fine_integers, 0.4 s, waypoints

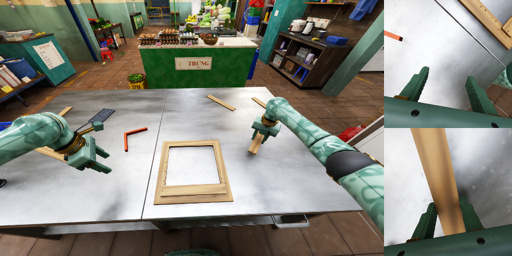R 592 -370 44, 0 1 -100, -61 -80 -1, 38. L 427 308 138, 10 -25 -96, -88 -47 3, 64. Base. Head -2 45. Camera 168 -3 566, 71 -3 -71, -4 -100 0
59250,-37048,4426,-29677,10008,40,3831,42712,30803,13824,25455,-15145,3264,6400,0,0,0,-377,7829

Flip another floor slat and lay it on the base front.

57482,-30424,8344,-28327,3790,263,2852,43925,24884,15487,22577,-14990,5250,6400,0,0,0,-384,7830
